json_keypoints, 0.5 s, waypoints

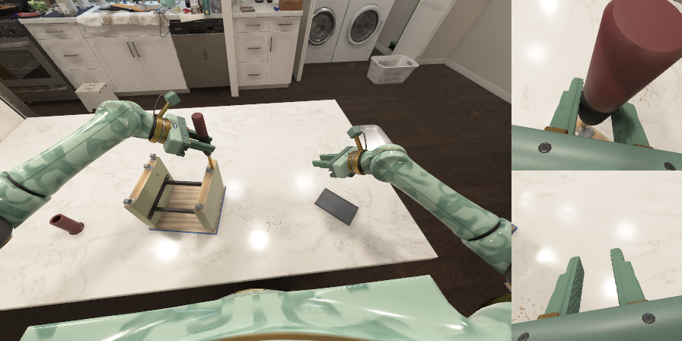R 496 -267 208, 64 43 -64, 56 -83 1, 30. L 520 88 300, 21 -75 -63, -97 -26 0, 29. Base. Camera 117 -8 680, 60 -6 -79, -11 -99 0
{"right": {"points": [419.4, -319.1, 284.9, 481.9, -246.7, 208.3, 509.9, -287.6, 208.6]}, "left": {"points": [495.1, 178.4, 375.5, 495.9, 82.0, 299.9, 543.6, 94.8, 300.1]}, "base": [0.0, 0.0, 0.000]}

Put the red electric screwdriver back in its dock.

{"right": {"points": [419.2, -318.9, 285.1, 481.7, -246.6, 208.5, 509.8, -287.6, 208.8]}, "left": {"points": [497.9, 176.5, 427.3, 512.5, 84.0, 351.5, 532.0, 89.3, 351.6]}}
